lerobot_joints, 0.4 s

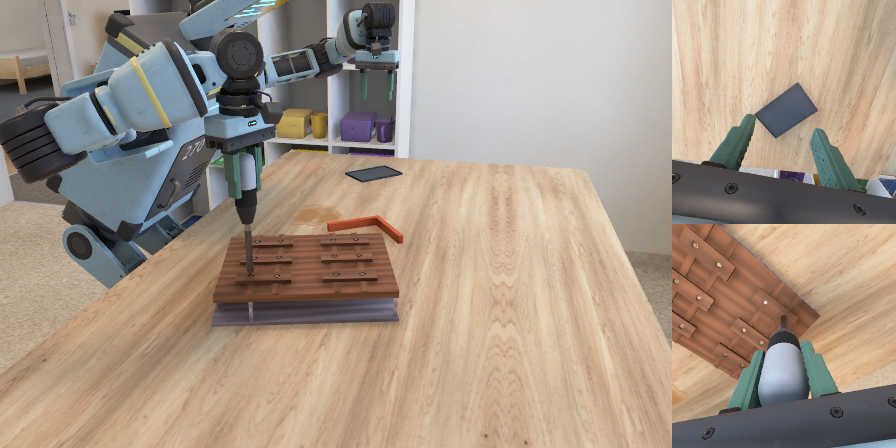R joints 138 80 -81 113 -78 111 -125, 410 -433 991, 0 0 -100, -34 -94 0, 36. L joints 127 58 -66 105 -80 116 -46, 478 330 1012, -1 0 -100, -100 8 1, 60. Torso joints 323. Base. Camera 779 -1251 1286, -24 89 -38, 97 25 -1
{"right_j1.pos": 137.6, "right_j2.pos": 79.8, "right_j3.pos": -80.7, "right_j4.pos": 112.8, "right_j5.pos": -77.6, "right_j6.pos": 111.1, "right_j7.pos": -124.7, "right_grip.pos": 33, "left_j1.pos": 127.0, "left_j2.pos": 58.0, "left_j3.pos": -66.5, "left_j4.pos": 104.5, "left_j5.pos": -80.1, "left_j6.pos": 115.6, "left_j7.pos": -45.5, "left_grip.pos": 54, "t1.pos": 322.7, "forward.pos": 0.0, "left.pos": 0.0, "turn_left.pos": 0.0}

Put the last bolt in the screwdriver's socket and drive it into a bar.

{"right_j1.pos": 138.6, "right_j2.pos": 77.2, "right_j3.pos": -79.4, "right_j4.pos": 108.7, "right_j5.pos": -77.6, "right_j6.pos": 113.6, "right_j7.pos": -125.8, "right_grip.pos": 1, "left_j1.pos": 127.0, "left_j2.pos": 58.0, "left_j3.pos": -66.5, "left_j4.pos": 104.6, "left_j5.pos": -80.1, "left_j6.pos": 115.6, "left_j7.pos": -45.5, "left_grip.pos": 54, "t1.pos": 322.8, "forward.pos": -0.1, "left.pos": -0.2, "turn_left.pos": 0.0}
